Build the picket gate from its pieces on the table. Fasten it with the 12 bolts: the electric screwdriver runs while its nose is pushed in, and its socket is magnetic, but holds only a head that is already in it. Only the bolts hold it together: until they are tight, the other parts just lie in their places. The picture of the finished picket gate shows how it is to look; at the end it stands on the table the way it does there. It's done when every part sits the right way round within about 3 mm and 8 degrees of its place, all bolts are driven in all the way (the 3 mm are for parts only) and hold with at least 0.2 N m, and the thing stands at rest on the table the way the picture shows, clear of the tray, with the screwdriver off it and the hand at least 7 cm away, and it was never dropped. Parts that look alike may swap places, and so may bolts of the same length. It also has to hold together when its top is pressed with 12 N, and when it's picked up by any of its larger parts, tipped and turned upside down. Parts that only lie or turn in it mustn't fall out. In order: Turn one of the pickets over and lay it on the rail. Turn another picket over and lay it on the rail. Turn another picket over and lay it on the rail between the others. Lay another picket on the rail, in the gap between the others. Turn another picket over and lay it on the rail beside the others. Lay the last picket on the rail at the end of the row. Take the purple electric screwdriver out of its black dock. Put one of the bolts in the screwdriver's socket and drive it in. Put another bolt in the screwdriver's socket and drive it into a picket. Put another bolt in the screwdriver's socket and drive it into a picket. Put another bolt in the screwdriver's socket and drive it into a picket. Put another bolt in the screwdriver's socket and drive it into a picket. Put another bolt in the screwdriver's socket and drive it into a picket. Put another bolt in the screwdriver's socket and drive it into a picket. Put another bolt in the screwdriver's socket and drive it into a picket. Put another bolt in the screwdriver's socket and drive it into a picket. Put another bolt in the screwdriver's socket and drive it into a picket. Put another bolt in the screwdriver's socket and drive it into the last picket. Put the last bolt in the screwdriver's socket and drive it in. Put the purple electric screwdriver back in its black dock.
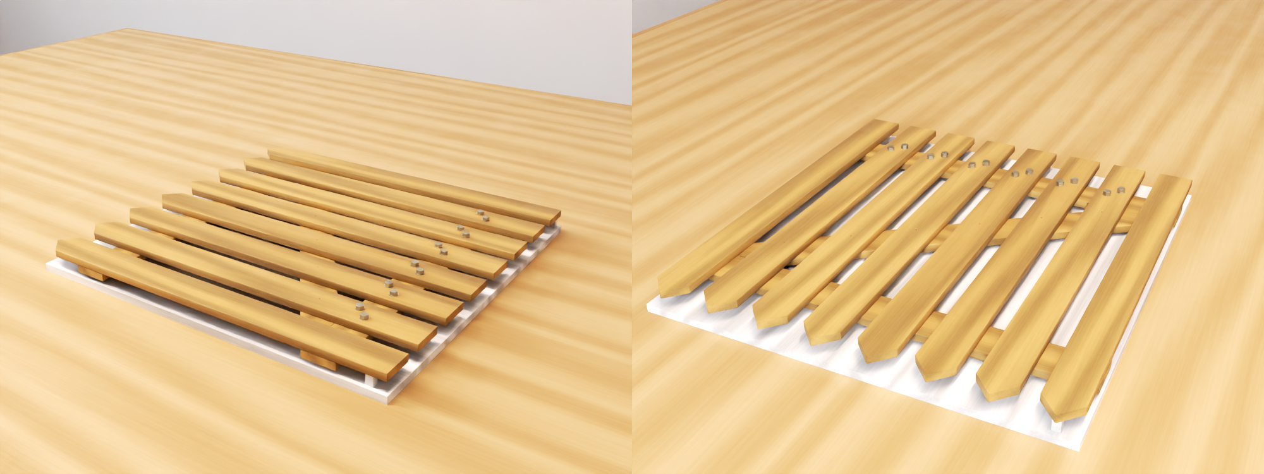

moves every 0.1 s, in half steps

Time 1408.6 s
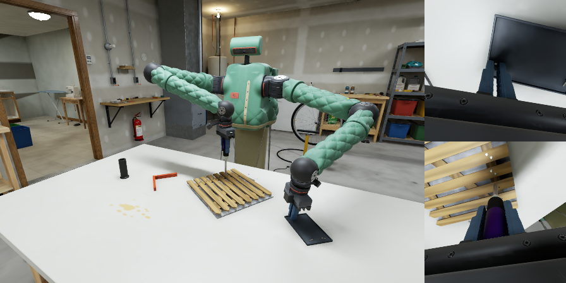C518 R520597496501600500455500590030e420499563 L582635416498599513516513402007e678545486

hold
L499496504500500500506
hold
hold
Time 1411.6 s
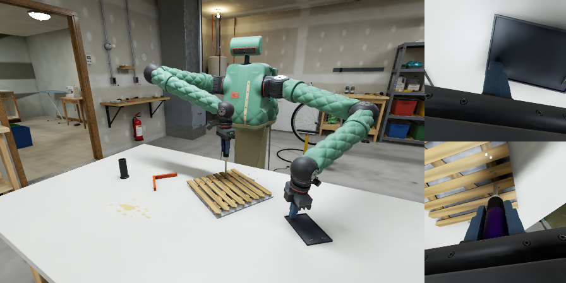C518 R520598497501600500455500590030e420499563 L582635416498599512516512402000e678545486

hold
R499504504
hold
R501504504
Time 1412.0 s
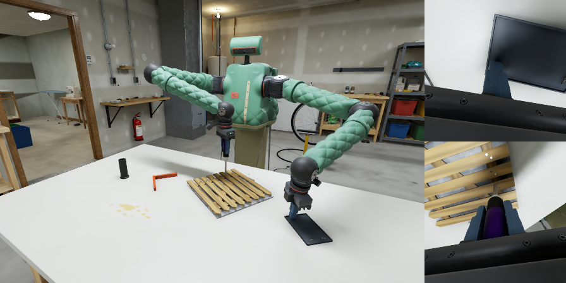C518 R520598496501600500455500590030e420499563 L582635416498599512516512402000e678545486

R499506506
hold
hold
hold
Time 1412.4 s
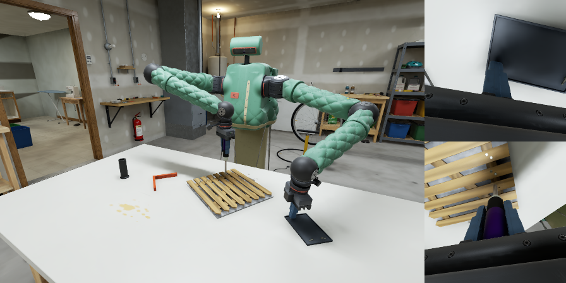C518 R520598497501600500455501590030e420500563 L582635416498599512516512402000e678545486

hold
hold
R499506504
hold
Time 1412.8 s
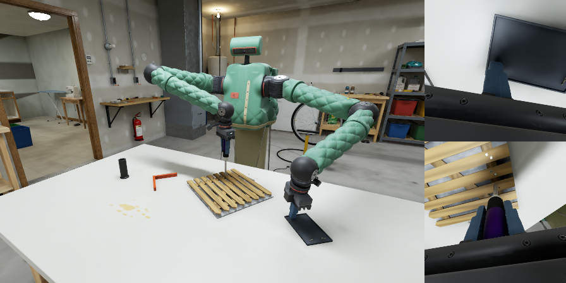C518 R520599497501600500455501590030e420500563 L582635416498599512516512402000e678545486

hold
hold
hold
hold
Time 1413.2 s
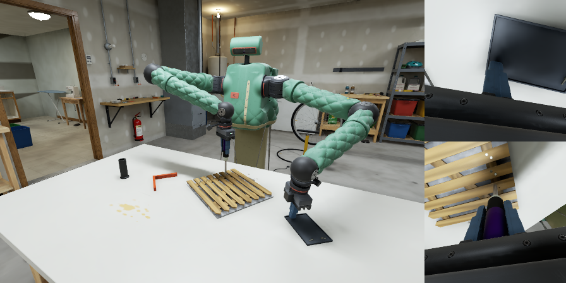C518 R520599497501600500455501590030e420500563 L582635416498599512516512402000e678545486

R499506504
hold
hold
hold
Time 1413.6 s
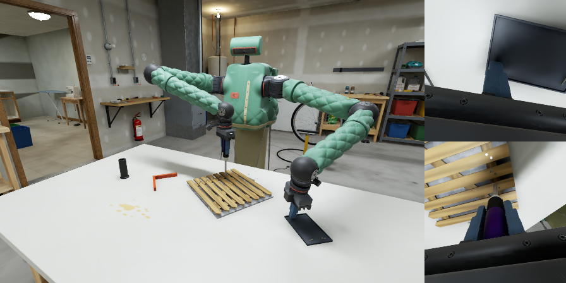C518 R520599496501600500455501590030e420500563 L582635416498599512516512402000e678545486

hold
hold
hold
hold
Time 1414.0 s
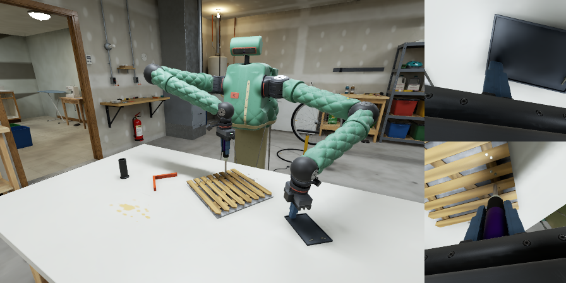C518 R520599496501600500455501590030e420500563 L582635416498599512516512402000e678545486

hold
R499506504
hold
hold
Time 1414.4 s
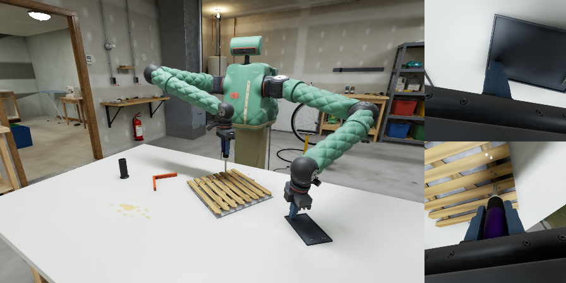C518 R520599496501600500455501590030e420500563 L582635416498599512516512402000e678545486

hold
hold
hold
hold
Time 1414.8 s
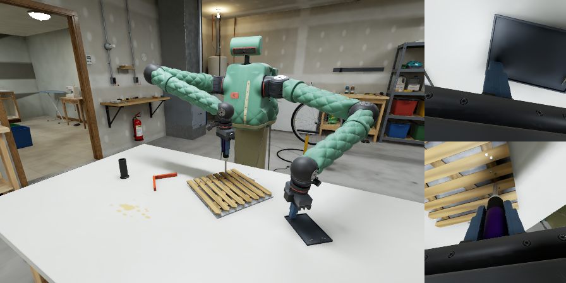C518 R520599496501600500455501590030e420500563 L582635416498599512516512402000e678545486

hold
hold
hold
hold
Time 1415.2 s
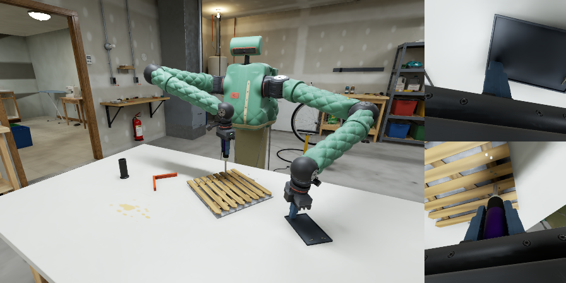C518 R520599496501600500455501590030e420500563 L582635416498599512516512402000e678545486

hold
hold
hold
hold
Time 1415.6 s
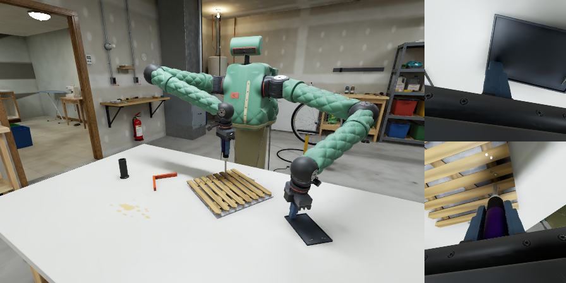C518 R520599496501600500455501589030e420500563 L582635416498599512516512402000e678545486

R499500504
hold
R499498504
R499496504
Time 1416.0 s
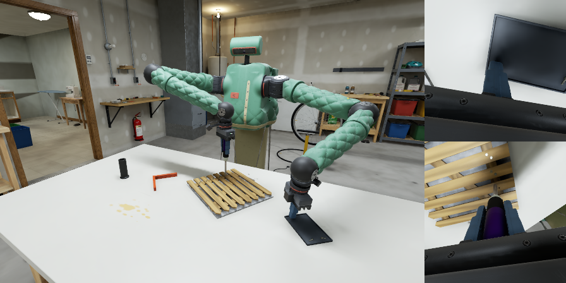C518 R520599496501600500455501589030e420500563 L582635416498599512516512402000e678545486

R499496504
hold
R499498504
hold
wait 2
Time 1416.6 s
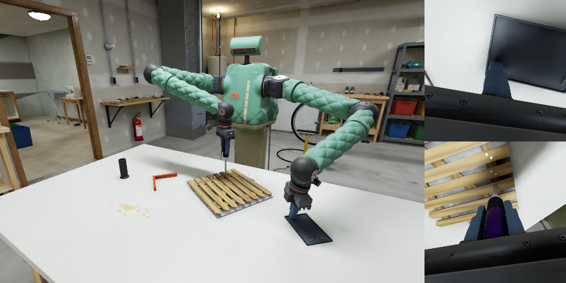C518 R520599496501600500455501589030e420500563 L582635416498599512516512402000e678545486

hold
hold
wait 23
R499496504500498500500
R499496504500496500500
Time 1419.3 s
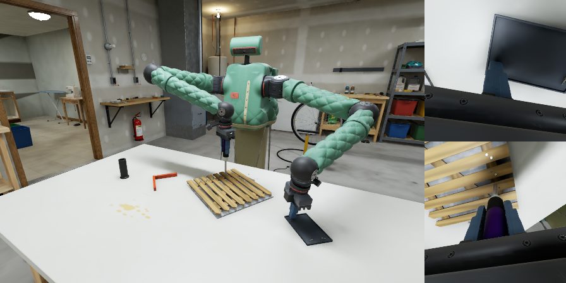C518 R520599497501600500455501589030e420500563 L582635416498599512516512402000e678545486

R499494504
R500492502502496500500
R500488502
R499486504500498500500
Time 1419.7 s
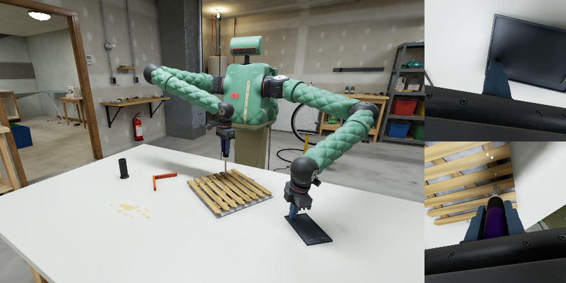C518 R520598496501600500453500588030e420500563 L582635416498599512516512402000e678545486

R499486504500498500500
hold
R500494502
hold
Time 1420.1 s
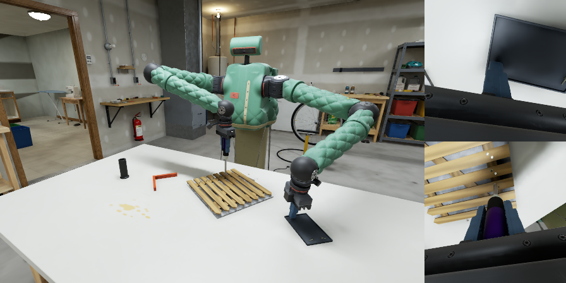C518 R520597497501600500452500588030e420499563 L582635416498599512516512402000e678545486

hold
hold
hold
hold
